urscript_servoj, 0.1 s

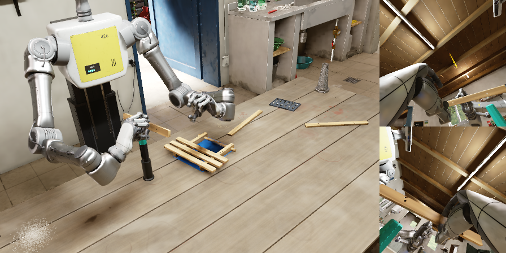R joints 38 24 -10 72 144 -80 -81, 626 -59 290, -13 97 -20, -7 20 98, 10, tips 17 32 121, 18 67 124, 7 49 67, -11 46 60. L joints 22 16 9 87 131 -74 -66, 614 126 271, 9 -99 -9, -15 8 -99, 24, tips 15 -23 122, 17 -78 124, 7 -47 81, -11 -43 71. Torso joints 751. Base. Camera 1571 -539 876, -71 49 -50, 60 79 -7
servoj([0.6609, 0.4275, -0.1800, 1.2526, 2.5128, -1.4016, -1.4079]) # right
rq_move(230) # right
set_thumb([0.017, 0.032, 0.121]) # right
set_index([0.018, 0.067, 0.124]) # right
set_middle([0.007, 0.049, 0.067]) # right
set_ring([-0.011, 0.046, 0.060]) # right
servoj([0.3812, 0.2811, 0.1635, 1.5161, 2.2938, -1.2869, -1.1591]) # left
rq_move(197) # left
set_thumb([0.015, -0.023, 0.122]) # left
set_index([0.017, -0.078, 0.124]) # left
set_middle([0.007, -0.047, 0.081]) # left
set_ring([-0.011, -0.043, 0.071]) # left
set_torso([0.751])
set_base([0.000, 0.000, 0.0000])

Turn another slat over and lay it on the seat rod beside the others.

servoj([0.6191, 0.2809, -0.1019, 1.1731, 2.4797, -1.3866, -1.4644]) # right
rq_move(255) # right
set_thumb([0.019, 0.044, 0.118]) # right
set_index([0.020, 0.055, 0.119]) # right
set_middle([0.007, 0.049, 0.068]) # right
set_ring([-0.011, 0.046, 0.061]) # right
servoj([0.4425, 0.1952, 0.1756, 1.3393, 2.3341, -1.4189, -1.2872]) # left
set_torso([0.752])
set_base([0.000, 0.000, 0.0001])
